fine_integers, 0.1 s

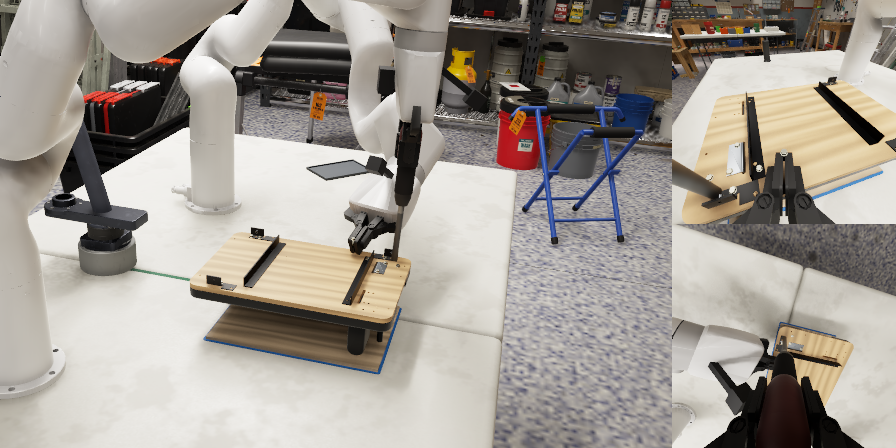R 526 21 288, -2 -4 -100, 26 -96 3, 34. L 461 29 119, -24 -88 -41, -96 27 0, 2. Camera 670 -1010 610, -22 89 -40, 96 26 5
52559,2071,28802,30782,4115,-324,3365,46127,2868,11906,12655,-16624,8235,192

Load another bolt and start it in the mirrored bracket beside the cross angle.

52604,2086,28735,30877,4122,-214,0,46128,2867,11880,12658,-16626,8229,0
